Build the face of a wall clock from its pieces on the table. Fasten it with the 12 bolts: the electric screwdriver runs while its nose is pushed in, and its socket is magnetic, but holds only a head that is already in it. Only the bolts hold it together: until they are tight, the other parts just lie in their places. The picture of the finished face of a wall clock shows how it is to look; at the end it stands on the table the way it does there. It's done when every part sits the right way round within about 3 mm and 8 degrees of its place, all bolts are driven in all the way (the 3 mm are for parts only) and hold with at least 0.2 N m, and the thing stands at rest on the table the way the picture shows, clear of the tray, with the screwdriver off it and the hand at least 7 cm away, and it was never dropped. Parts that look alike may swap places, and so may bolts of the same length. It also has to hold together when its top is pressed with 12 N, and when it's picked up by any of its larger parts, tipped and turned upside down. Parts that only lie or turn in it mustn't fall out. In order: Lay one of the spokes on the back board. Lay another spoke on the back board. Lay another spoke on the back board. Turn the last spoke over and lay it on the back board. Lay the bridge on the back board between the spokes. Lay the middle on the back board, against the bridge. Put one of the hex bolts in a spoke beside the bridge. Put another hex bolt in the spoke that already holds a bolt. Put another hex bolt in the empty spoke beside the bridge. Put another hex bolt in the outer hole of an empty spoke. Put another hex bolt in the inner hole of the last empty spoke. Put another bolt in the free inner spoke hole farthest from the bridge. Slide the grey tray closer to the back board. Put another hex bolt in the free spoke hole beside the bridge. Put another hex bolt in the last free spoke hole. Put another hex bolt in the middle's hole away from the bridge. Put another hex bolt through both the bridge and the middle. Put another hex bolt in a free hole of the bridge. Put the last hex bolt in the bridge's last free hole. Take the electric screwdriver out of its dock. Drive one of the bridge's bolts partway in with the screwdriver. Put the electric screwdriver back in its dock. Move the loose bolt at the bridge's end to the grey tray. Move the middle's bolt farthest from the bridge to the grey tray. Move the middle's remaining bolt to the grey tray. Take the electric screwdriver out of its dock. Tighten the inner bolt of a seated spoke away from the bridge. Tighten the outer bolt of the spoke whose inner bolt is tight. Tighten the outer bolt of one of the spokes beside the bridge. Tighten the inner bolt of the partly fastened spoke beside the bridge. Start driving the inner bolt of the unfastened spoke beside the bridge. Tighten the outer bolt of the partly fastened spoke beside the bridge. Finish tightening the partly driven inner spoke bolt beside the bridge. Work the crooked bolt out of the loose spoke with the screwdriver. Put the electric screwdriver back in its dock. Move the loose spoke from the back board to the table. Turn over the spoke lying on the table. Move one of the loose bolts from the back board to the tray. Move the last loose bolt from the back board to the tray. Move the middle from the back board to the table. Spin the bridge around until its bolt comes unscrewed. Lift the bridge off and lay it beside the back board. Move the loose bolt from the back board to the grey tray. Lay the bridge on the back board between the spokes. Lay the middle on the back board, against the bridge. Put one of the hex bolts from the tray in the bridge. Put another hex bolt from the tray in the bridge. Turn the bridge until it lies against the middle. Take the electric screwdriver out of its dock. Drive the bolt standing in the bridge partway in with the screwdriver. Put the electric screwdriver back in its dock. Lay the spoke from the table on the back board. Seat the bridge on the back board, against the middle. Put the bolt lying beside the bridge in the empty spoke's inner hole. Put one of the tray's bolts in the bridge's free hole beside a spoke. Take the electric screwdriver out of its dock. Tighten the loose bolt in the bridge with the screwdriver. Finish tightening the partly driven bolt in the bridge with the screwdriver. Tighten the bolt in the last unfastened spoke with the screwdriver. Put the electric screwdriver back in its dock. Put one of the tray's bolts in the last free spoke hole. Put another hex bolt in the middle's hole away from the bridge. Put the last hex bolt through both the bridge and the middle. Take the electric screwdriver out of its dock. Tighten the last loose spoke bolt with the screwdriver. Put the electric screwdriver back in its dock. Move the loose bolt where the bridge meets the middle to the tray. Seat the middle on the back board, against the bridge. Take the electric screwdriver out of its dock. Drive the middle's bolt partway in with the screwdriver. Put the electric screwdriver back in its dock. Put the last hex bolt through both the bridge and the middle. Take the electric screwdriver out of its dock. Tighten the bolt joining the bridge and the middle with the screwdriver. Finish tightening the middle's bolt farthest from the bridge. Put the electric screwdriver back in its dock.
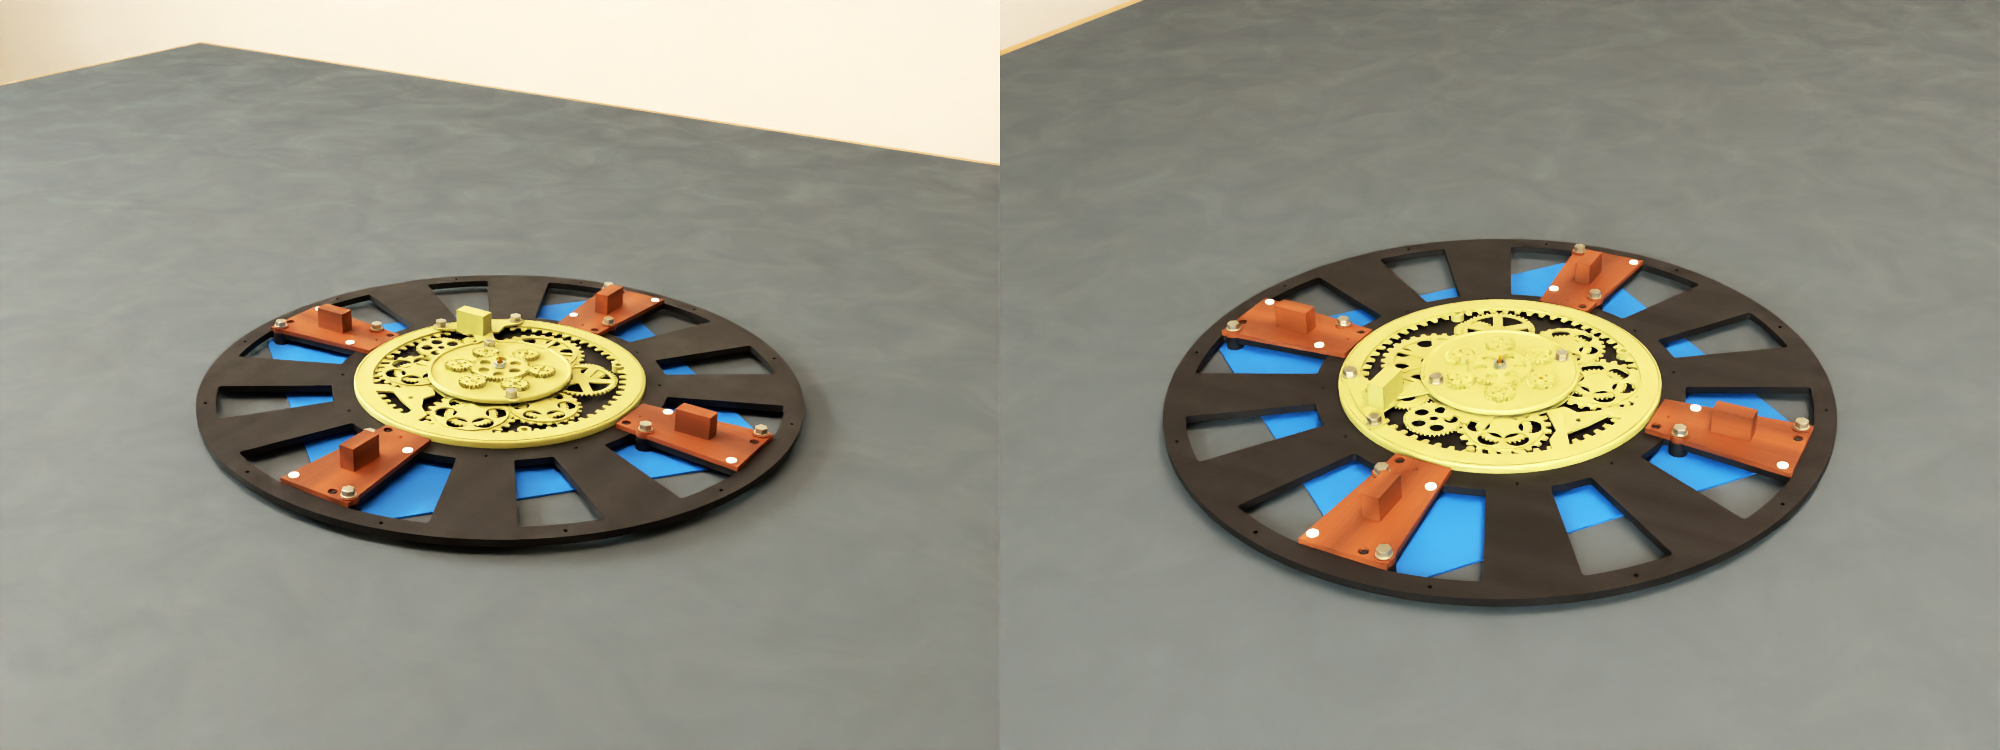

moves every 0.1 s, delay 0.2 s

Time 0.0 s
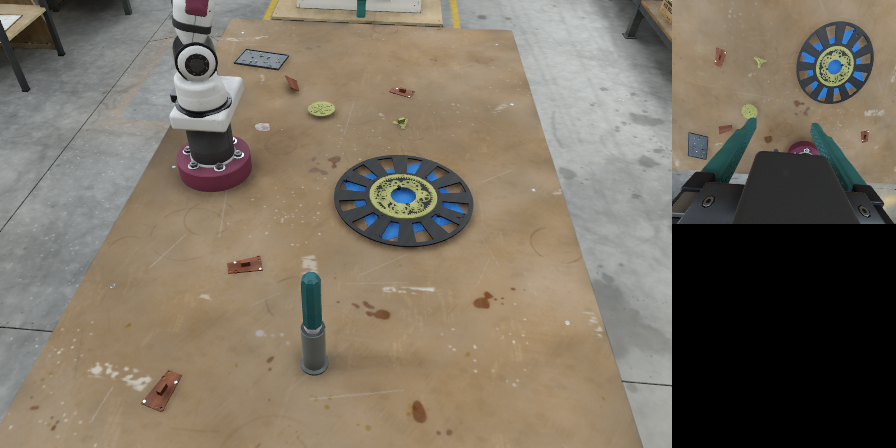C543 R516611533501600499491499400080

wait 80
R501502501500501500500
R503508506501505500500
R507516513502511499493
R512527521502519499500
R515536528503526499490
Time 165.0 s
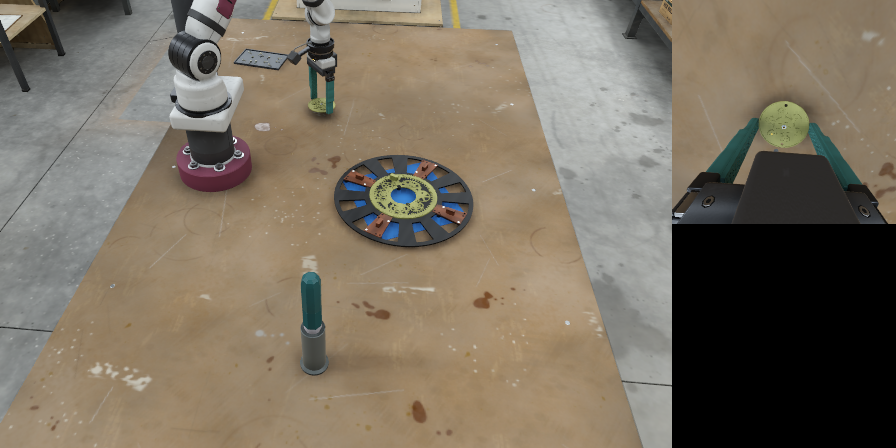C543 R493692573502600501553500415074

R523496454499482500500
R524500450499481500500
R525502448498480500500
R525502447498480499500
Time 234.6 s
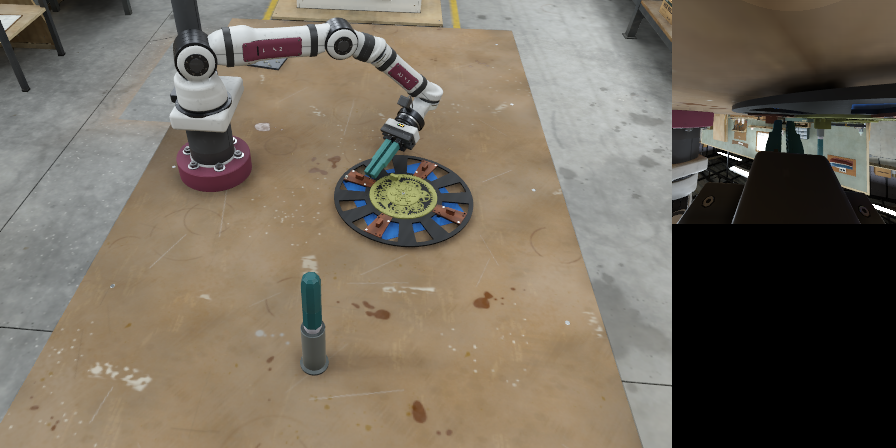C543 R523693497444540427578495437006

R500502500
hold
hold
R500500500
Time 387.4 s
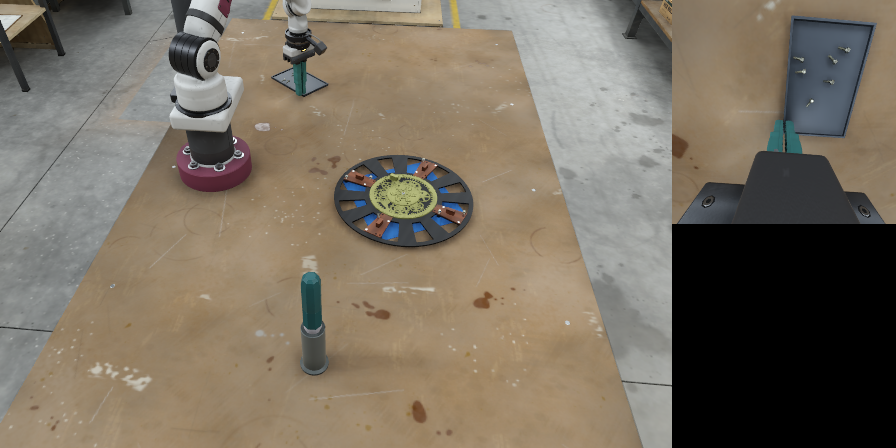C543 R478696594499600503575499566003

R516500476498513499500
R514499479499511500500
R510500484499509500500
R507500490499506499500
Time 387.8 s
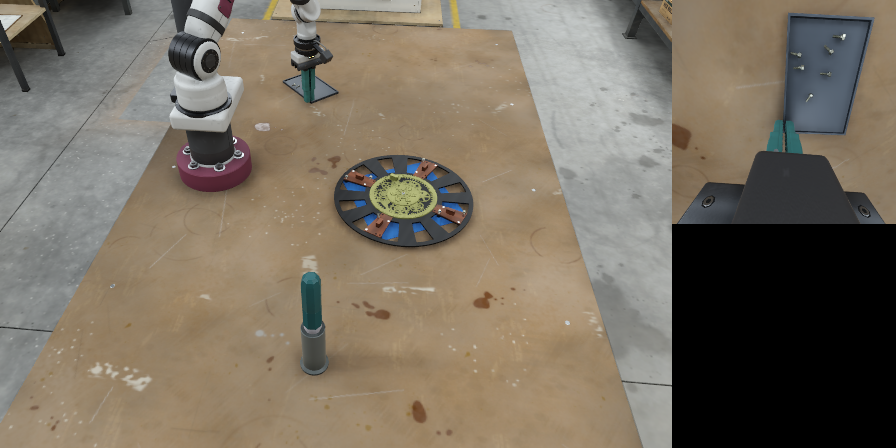C543 R484696586500600502583499556004

hold
hold
hold
hold
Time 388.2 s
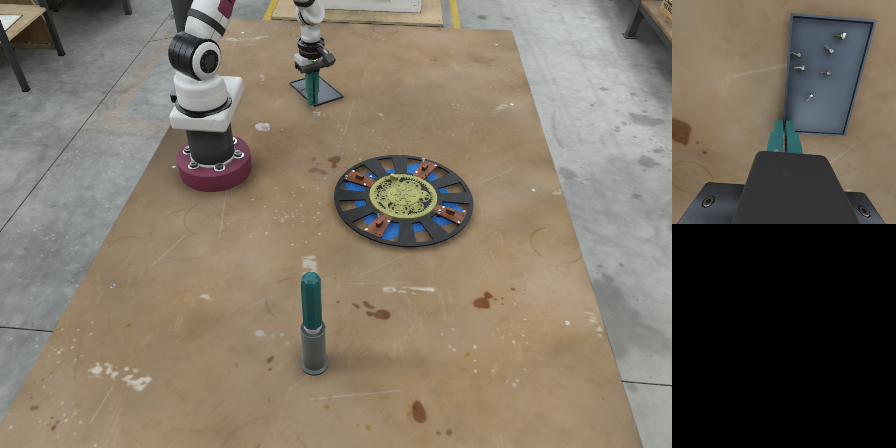C543 R487696582500600502586499551003

hold
hold
hold
hold
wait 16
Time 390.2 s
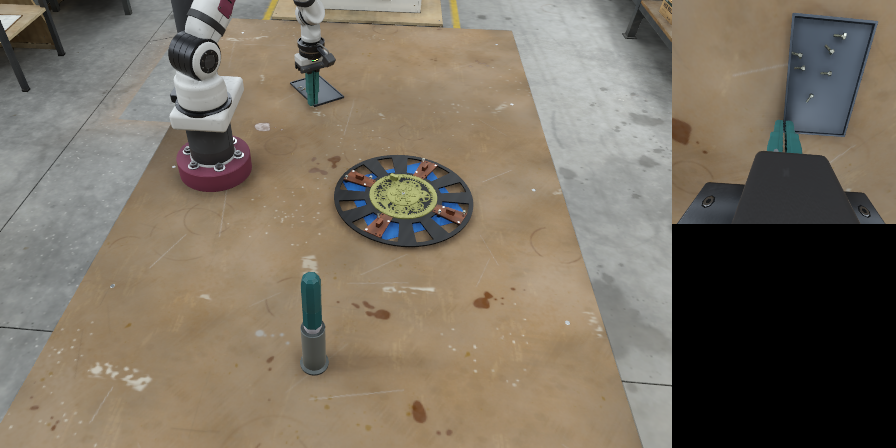C543 R487696582500600502586499550003

hold
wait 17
R501500500500502500515
R501500500500502500507
hold
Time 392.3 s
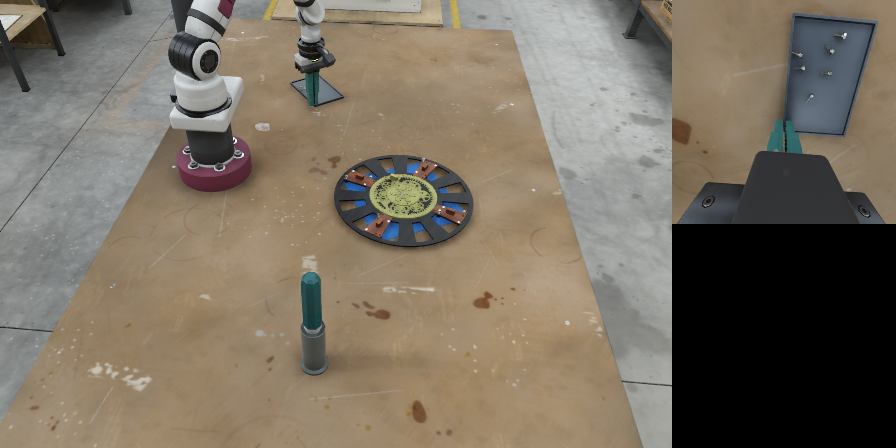C543 R487696582500600502586499550003

hold
hold
hold
hold
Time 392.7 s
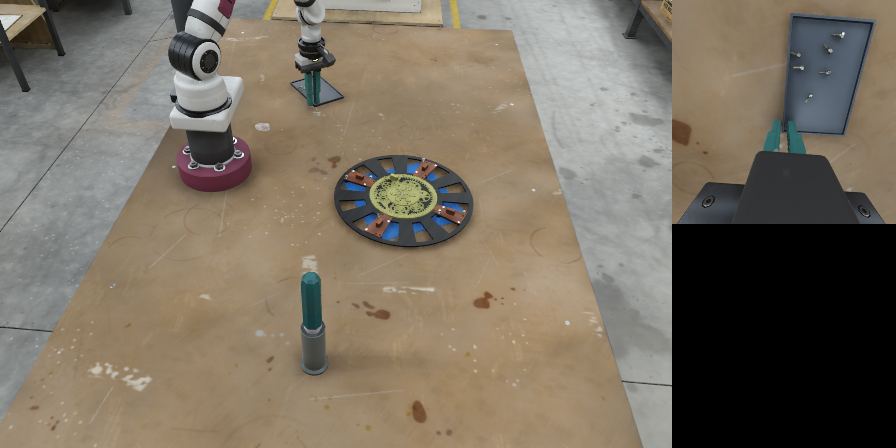C543 R487696582500600502587499549009

R500498499
R500494500
R500488501
R501482505500503500500
R503482513500512500500
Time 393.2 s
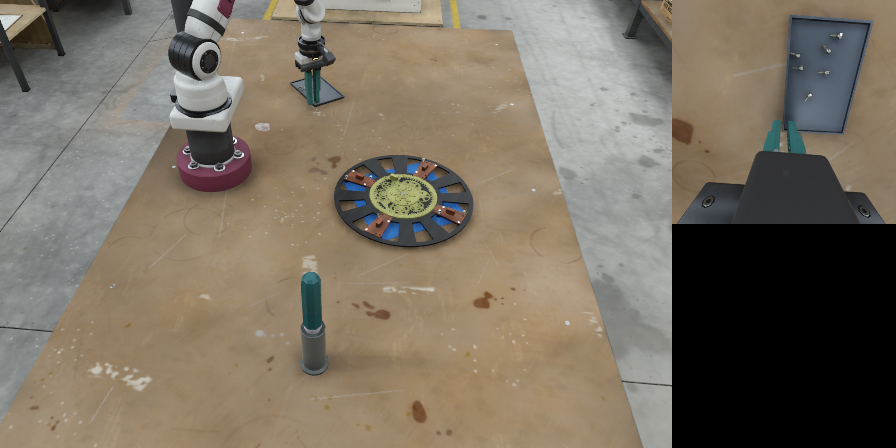C543 R487695582500600502587499549010

R506484521500521500500
R508488528500529500500
R508491531500533500500
R509493533500536500500
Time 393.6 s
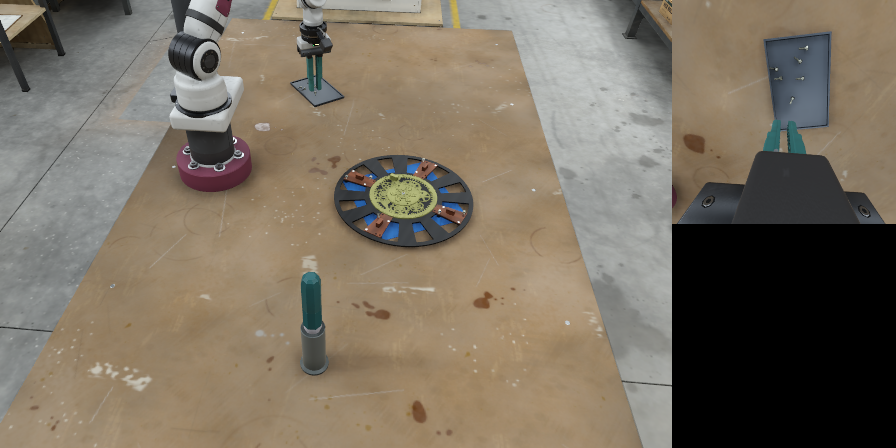C543 R489687588501600502596499529010

R509493534500536500500
R509493533501535500500
R509493530501532500500
R507494523501525500500
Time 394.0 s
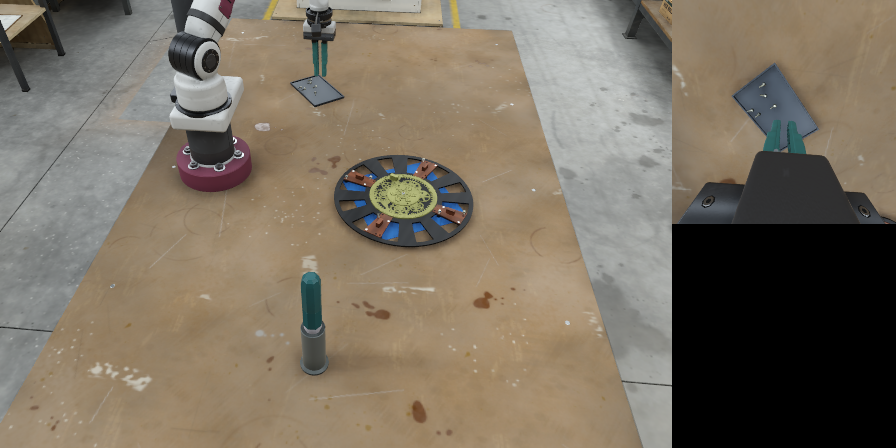C543 R492685600501600500599499484010

R505496515501516500500
R503498508501508500500
hold
R500500500
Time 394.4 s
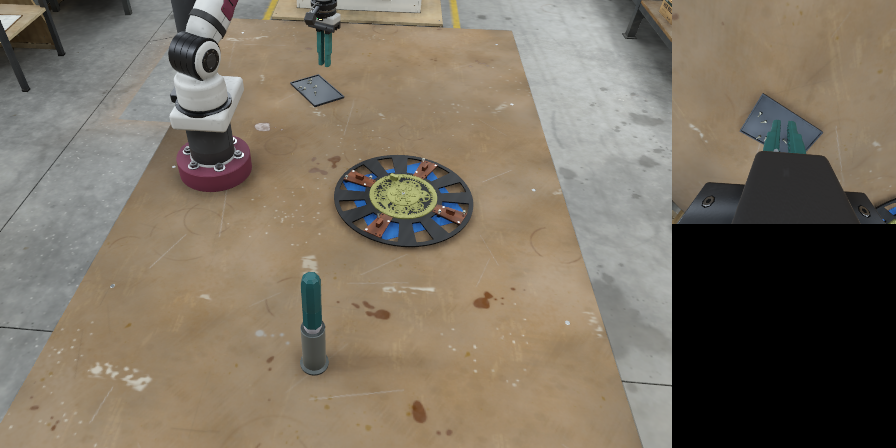C543 R495682610501600500586499448010

hold
hold
hold
hold
hold
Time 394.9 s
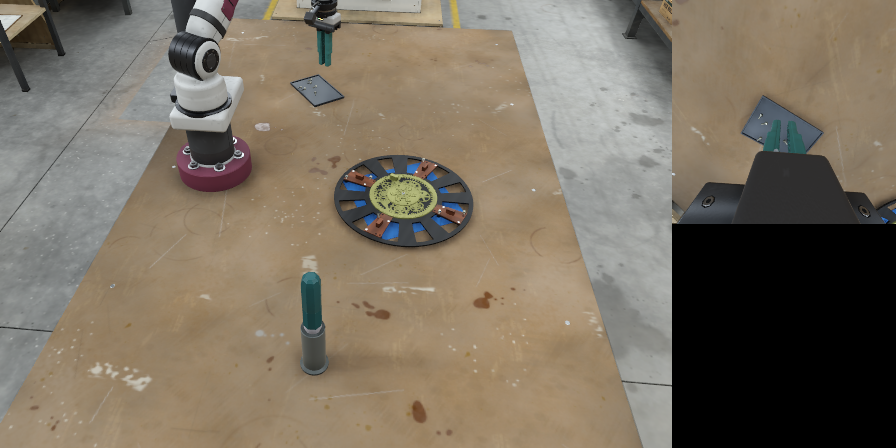C543 R495682610501600501585499448010

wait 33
R500500500500499500500
R499500500500494500500
R497501500500487501500
R494502500501477502500
R492503500502469503500
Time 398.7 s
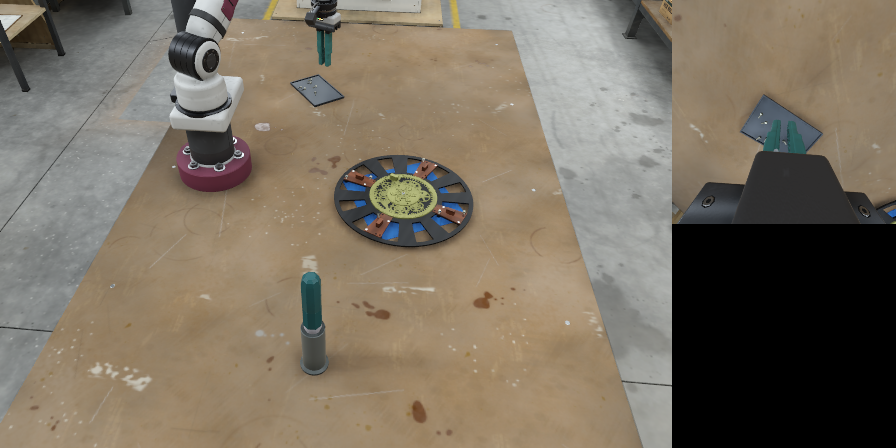C543 R495682610501600501588499453010

R491502500502465503500
R491502500503464503500
R491503500503464503500
R491503500504464503500
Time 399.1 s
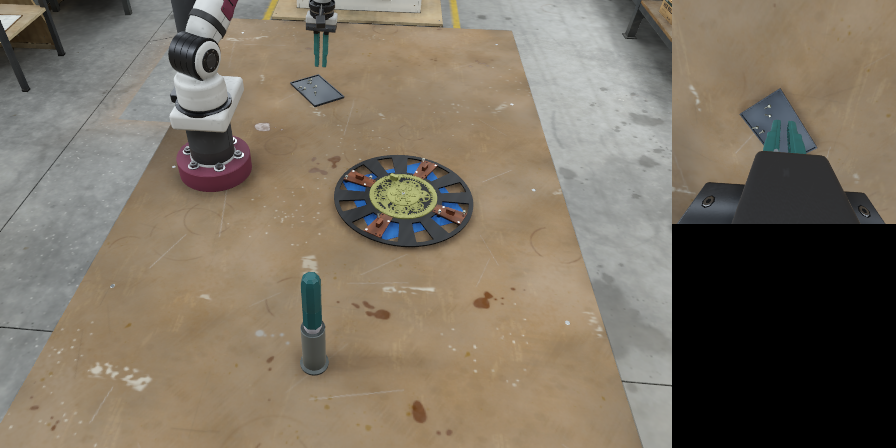C543 R492683610497600503600504496010

R491503500504463502500
R491502500505463502500
R491503500505464502500
R491503500505464502500
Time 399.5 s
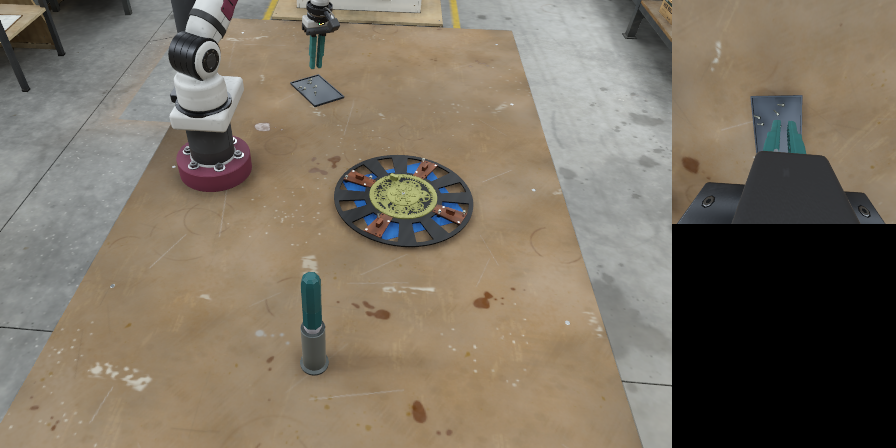C543 R488684611491599505588506547010

R491503500506464502500
R492504500506466502500
R494508500505472501500
R496512499504479501500
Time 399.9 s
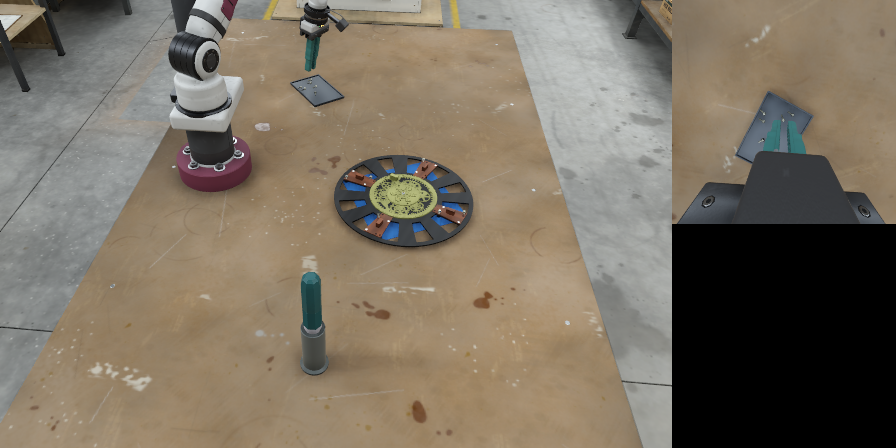C543 R483685611485599506553503585010

R498513499503488501500
R499510499
hold
hold
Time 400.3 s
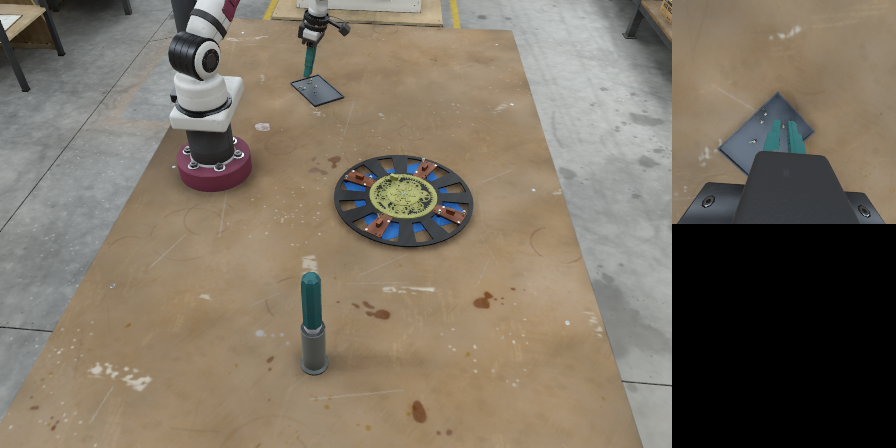C543 R482690610481598507529499596010

hold
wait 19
R502502499
R507506498499501500500
R509508498
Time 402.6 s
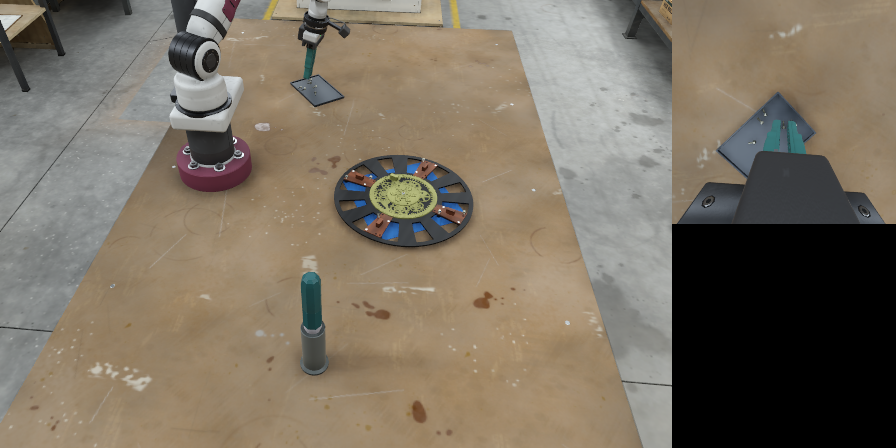C543 R482691610482598507529499596010

R508509498500501500500
R505509498500501500500
R502507499
R501505500
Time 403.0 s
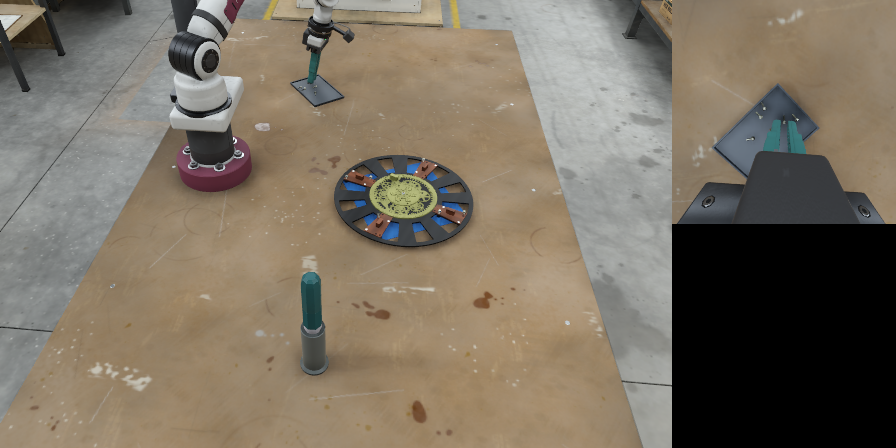C543 R485694609481598506531500595010

R500504500
R500503500
hold
R500501500500500500491
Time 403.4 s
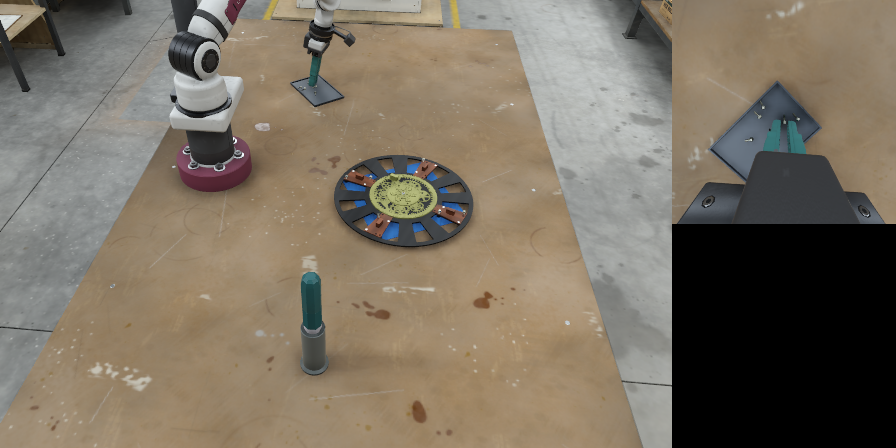C543 R485696609481598506531500595010

hold
hold
hold
hold
hold
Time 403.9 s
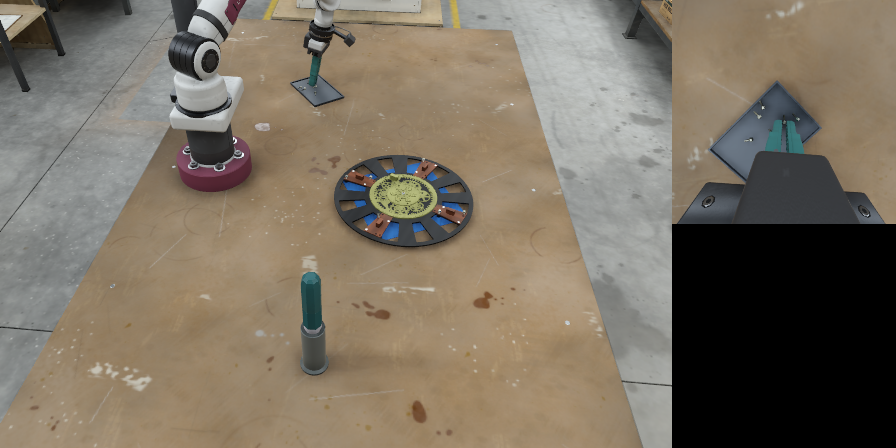C543 R485696609481598506531500595006

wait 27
R500499500
R500494500
R502488499500503501500
R505483495499509503500
R508483490498516505500
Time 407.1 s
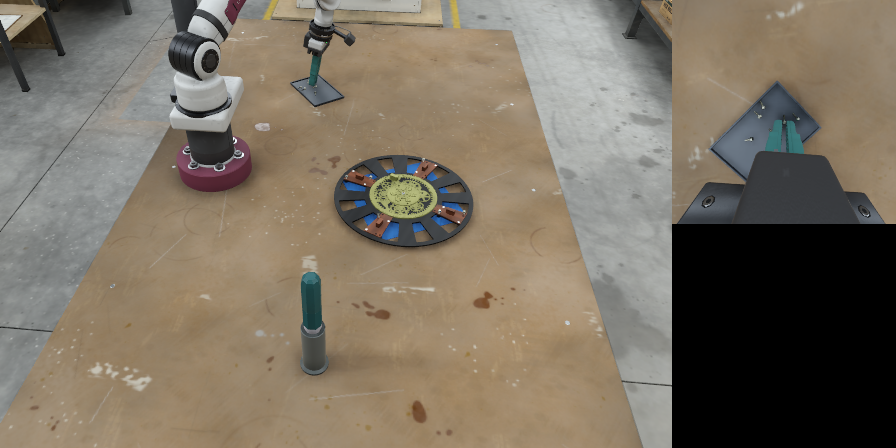C543 R485695609481598506531500595006

R513489484497525507500
R517495481496532509500
R519499479496535510500
R519500478495535511500
